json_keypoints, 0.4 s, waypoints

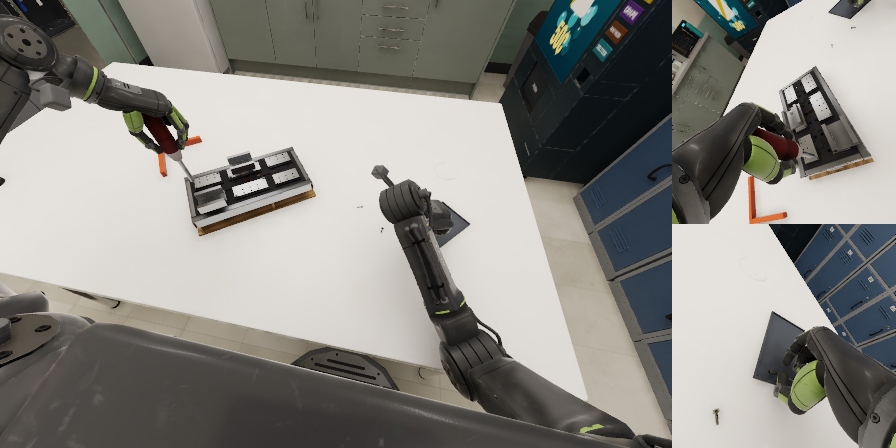R 475 -120 23, 4 -4 -100, 61 -79 6, 1, tips 17 35 106, 19 59 108, 7 43 74, -10 40 66, -22 39 60. L 459 458 200, -1 3 -100, -70 71 3, 26, tips 15 -23 124, 23 -63 125, 7 -64 126, -10 -43 56, -22 -42 51. Base. Head 12 56. Camera 92 18 557, 55 11 -83, 21 -98 0
{"right": {"points": [470.2, -114.4, 142.5, 468.6, -111.4, 22.1, 481.4, -127.9, 23.3], "thumb": [17.3, 35.2, 106.2], "index": [18.5, 59.1, 107.9], "middle": [6.7, 43.1, 73.8], "ring": [-9.8, 40.2, 66.2], "little": [-21.5, 38.9, 60.0]}, "left": {"points": [459.6, 453.8, 320.3, 442.7, 474.2, 201.0, 475.2, 441.3, 199.7], "thumb": [14.9, -22.5, 123.7], "index": [23.4, -63.2, 125.3], "middle": [6.6, -64.4, 125.6], "ring": [-10.1, -42.7, 56.3], "little": [-21.8, -41.7, 50.9]}, "base": [0.0, 0.0, 0.000], "head": [0.207, 0.971]}

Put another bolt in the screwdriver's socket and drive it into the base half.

{"right": {"points": [470.1, -114.5, 142.6, 468.6, -111.6, 22.2, 481.2, -127.8, 23.4], "thumb": [17.6, 35.1, 106.2], "index": [18.5, 58.6, 107.9], "middle": [6.6, 43.1, 73.9], "ring": [-9.8, 40.2, 66.0], "little": [-21.4, 38.9, 60.0]}, "left": {"points": [458.3, 453.7, 314.9, 446.7, 468.8, 195.4, 468.6, 446.6, 194.6], "thumb": [15.2, -37.3, 120.8], "index": [22.2, -55.3, 123.0], "middle": [6.1, -58.2, 123.4], "ring": [-9.9, -42.0, 56.4], "little": [-21.2, -41.0, 51.3]}, "base": [0.0, -0.1, 0.000]}
